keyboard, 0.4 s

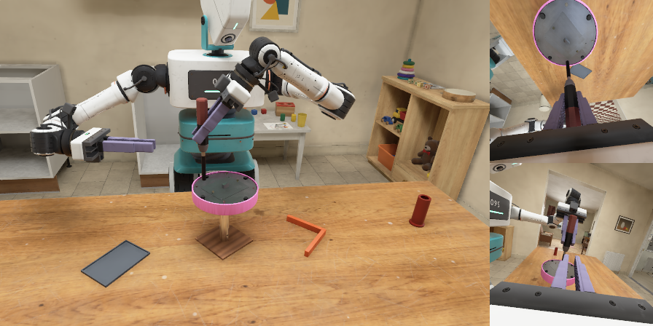R -225 347 789, 100 0 0, 0 -10 -100, 15. L -104 321 809, -60 79 -11, 17 -1 -99, 27. Base. Camera 655, 2 44 90, 100 -4 0

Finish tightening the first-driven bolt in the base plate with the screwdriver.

L> d72 f1 x8
